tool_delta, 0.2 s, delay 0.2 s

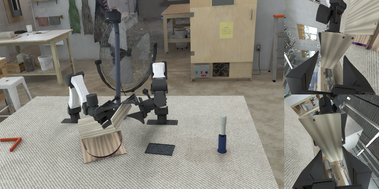R -155 585 1253, 69 -13 -71, -24 -97 -5, 61. L -124 577 1264, -97 25 -8, 24 97 5, 75. Camera 852, -3 37 93, 100 8 0

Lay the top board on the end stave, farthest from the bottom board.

R500500500500500500497 L501498500500500500500
